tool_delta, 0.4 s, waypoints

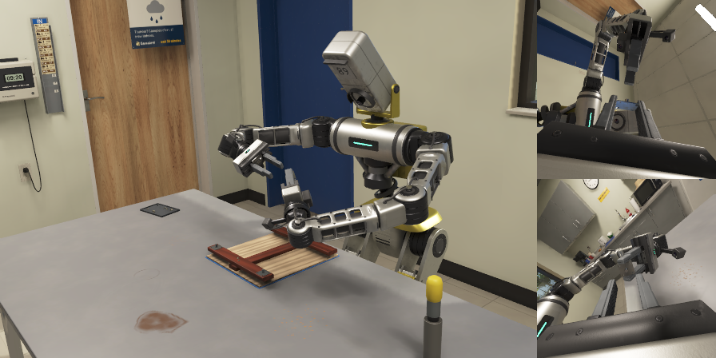R -6 429 1534, 65 20 -73, -71 49 -50, 34. L 40 443 1481, -6 -42 91, -21 -88 -42, 33. Base. Camera 1529, -1 29 96, 100 5 0

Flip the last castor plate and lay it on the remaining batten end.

R500500500500500500500 L508505508494499494467 B500500500
